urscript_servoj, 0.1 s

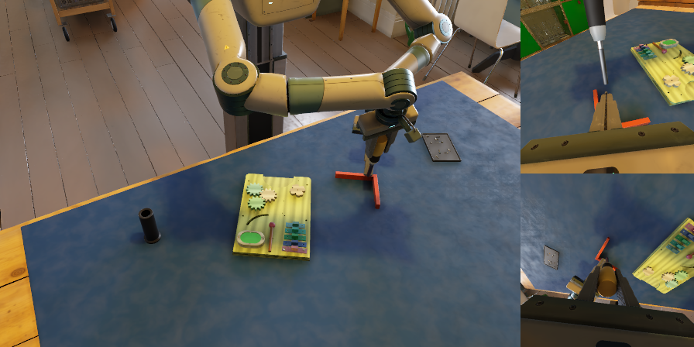R joints 70 17 -74 80 -91 92 73, 600 -2 1001, -26 23 -94, -23 -96 -17, 35. L joints 33 41 -80 114 -1 -42 -126, 532 59 835, 60 -51 -62, -64 -77 1, 2. Torso joints 846. Base. Camera 1206 -673 1736, -64 34 -69, 47 88 0
servoj([1.2173, 0.2999, -1.2979, 1.4010, -1.5812, 1.5971, 1.2684]) # right
rq_move(186) # right
servoj([0.5679, 0.7212, -1.3986, 1.9974, -0.0114, -0.7338, -2.1927]) # left
rq_move(251) # left
set_torso([0.846])
set_base([0.000, 0.000, 0.0000])

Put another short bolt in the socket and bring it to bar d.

servoj([1.2190, 0.2963, -1.2968, 1.4023, -1.5793, 1.5979, 1.2743]) # right
rq_move(254) # right
servoj([0.5751, 0.7147, -1.4014, 1.9922, -0.0083, -0.7343, -2.1975]) # left
rq_move(255) # left
set_base([0.000, 0.000, -0.0002])
